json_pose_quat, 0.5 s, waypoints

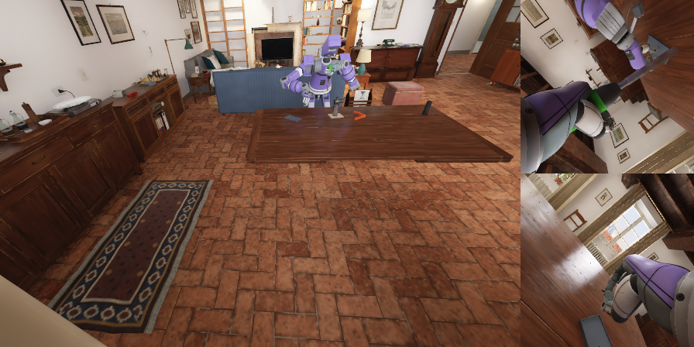R 673 -249 865, 53 -21 -82, 85 18 50, 0, tips 18 41 106, 19 53 107, 7 44 64, -10 43 56. L 638 -67 1126, 96 -25 -11, 26 96 9, 0, tips 14 -39 123, 18 -47 124, 7 -40 76, -10 -39 73. Base. Camera 2652 -482 1571, -80 -9 -59, -7 100 -5
{"right": {"position": [0.673, -0.249, 0.865], "rotation": [0.279, 0.634, 0.714, 0.103], "gripper": 0.000, "thumb": [0.018, 0.041, 0.106], "index": [0.019, 0.053, 0.107], "middle": [0.007, 0.044, 0.064], "ring": [-0.010, 0.043, 0.056]}, "left": {"position": [0.638, -0.067, 1.126], "rotation": [0.666, 0.126, 0.734, -0.055], "gripper": 0.000, "thumb": [0.014, -0.039, 0.123], "index": [0.018, -0.047, 0.124], "middle": [0.007, -0.040, 0.076], "ring": [-0.010, -0.039, 0.073]}, "base": [0.000, 0.000, 0.000]}

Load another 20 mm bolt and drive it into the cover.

{"right": {"position": [0.655, -0.209, 0.883], "rotation": [0.377, 0.491, 0.774, 0.132], "thumb": [0.018, 0.043, 0.105], "index": [0.020, 0.050, 0.105], "ring": [-0.010, 0.042, 0.056]}, "left": {"rotation": [0.663, 0.126, 0.735, -0.055], "thumb": [0.023, -0.065, 0.111], "index": [0.023, -0.023, 0.111], "middle": [0.007, -0.041, 0.071], "ring": [-0.010, -0.041, 0.066]}}
